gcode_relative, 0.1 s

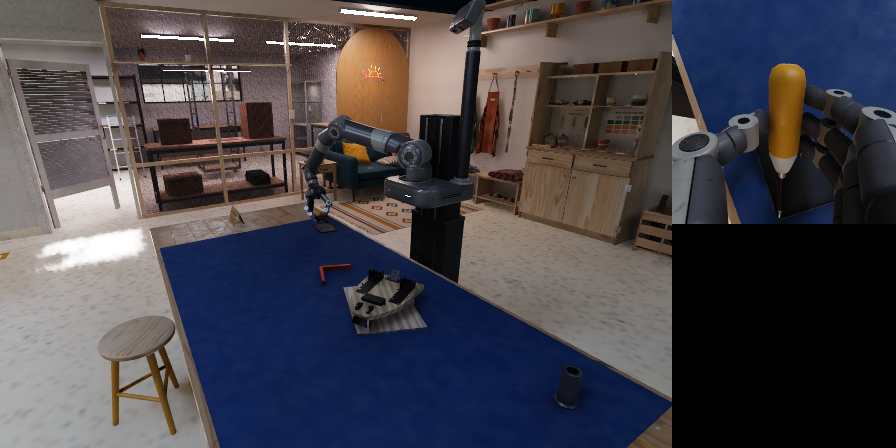R 275 -469 90, 13 65 -75, 80 -51 -31, 28, tips 0 -26 174, 30 26 178, 0 26 178, -30 26 178. Base. Camera 1134 1188 690, -47 -82 -33, -86 50 -2

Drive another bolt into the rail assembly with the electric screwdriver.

G91 G1 X-0.5 Y-1.1 Z-0.4 A0.0 B0.0 C0.0 S13.4
